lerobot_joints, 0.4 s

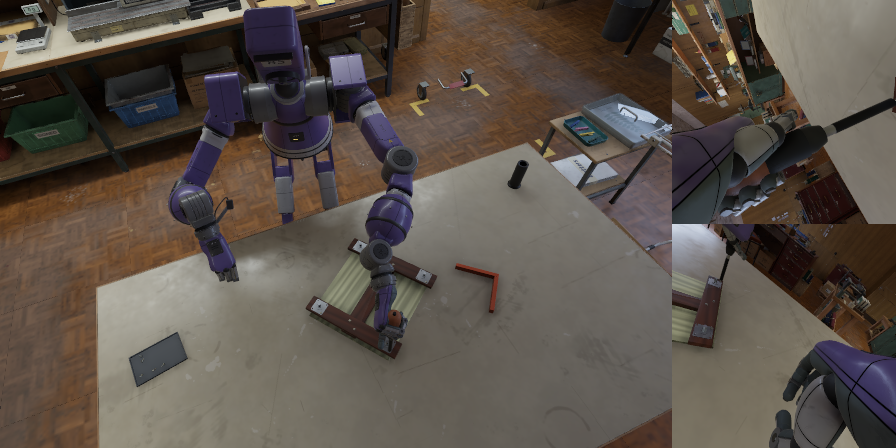R joints 68 36 -18 109 46 -93 9, 559 -212 173, 0 -1 -100, 94 35 0, 5, tips 17 33 107, 18 61 108, 6 44 74, -10 40 66. L joints 106 24 -83 54 13 -37 -7, 822 236 189, 65 68 -35, -70 71 9, 0, tips 65 -96 79, 21 -30 72, 5 -26 64, -11 -25 58. Torso joints 383. Base. Camera 1161 64 1119, -61 3 -79, 11 99 -5
{"right_j1.pos": 68.2, "right_j2.pos": 35.8, "right_j3.pos": -17.5, "right_j4.pos": 108.7, "right_j5.pos": 46.2, "right_j6.pos": -92.9, "right_j7.pos": 9.5, "right_grip.pos": 5, "right_thumb_x.pos": 17.1, "right_thumb_y.pos": 32.8, "right_thumb_z.pos": 106.6, "right_index_x.pos": 18.1, "right_index_y.pos": 61.2, "right_index_z.pos": 108.1, "right_middle_x.pos": 6.5, "right_middle_y.pos": 43.8, "right_middle_z.pos": 74.4, "right_ring_x.pos": -10.0, "right_ring_y.pos": 40.4, "right_ring_z.pos": 65.7, "left_j1.pos": 106.3, "left_j2.pos": 24.4, "left_j3.pos": -83.1, "left_j4.pos": 53.5, "left_j5.pos": 13.2, "left_j6.pos": -37.2, "left_j7.pos": -7.0, "left_grip.pos": 0, "left_thumb_x.pos": 65.3, "left_thumb_y.pos": -95.5, "left_thumb_z.pos": 79.0, "left_index_x.pos": 21.4, "left_index_y.pos": -29.5, "left_index_z.pos": 72.1, "left_middle_x.pos": 5.4, "left_middle_y.pos": -25.6, "left_middle_z.pos": 64.4, "left_ring_x.pos": -10.7, "left_ring_y.pos": -24.7, "left_ring_z.pos": 58.4, "t1.pos": 382.9, "forward.pos": 0.0, "left.pos": 0.0, "turn_left.pos": 0.0}

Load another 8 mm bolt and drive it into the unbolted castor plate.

{"right_j1.pos": 68.1, "right_j2.pos": 35.9, "right_j3.pos": -17.5, "right_j4.pos": 108.7, "right_j5.pos": 46.2, "right_j6.pos": -92.9, "right_j7.pos": 9.5, "right_grip.pos": 5, "right_thumb_x.pos": 17.2, "right_thumb_y.pos": 33.3, "right_thumb_z.pos": 106.7, "right_index_x.pos": 18.0, "right_index_y.pos": 61.2, "right_index_z.pos": 108.2, "right_middle_x.pos": 6.6, "right_middle_y.pos": 43.9, "right_middle_z.pos": 74.2, "right_ring_x.pos": -10.0, "right_ring_y.pos": 40.4, "right_ring_z.pos": 65.8, "left_j1.pos": 106.0, "left_j2.pos": 24.4, "left_j3.pos": -83.0, "left_j4.pos": 53.4, "left_j5.pos": 13.1, "left_j6.pos": -37.1, "left_j7.pos": -6.8, "left_grip.pos": 0, "left_thumb_x.pos": 64.3, "left_thumb_y.pos": -96.3, "left_thumb_z.pos": 79.8, "left_index_x.pos": 21.4, "left_index_y.pos": -29.6, "left_index_z.pos": 68.6, "left_middle_x.pos": 5.7, "left_middle_y.pos": -28.9, "left_middle_z.pos": 60.6, "left_ring_x.pos": -10.8, "left_ring_y.pos": -28.0, "left_ring_z.pos": 54.1, "t1.pos": 383.0, "forward.pos": 0.0, "left.pos": -0.1, "turn_left.pos": 0.0}
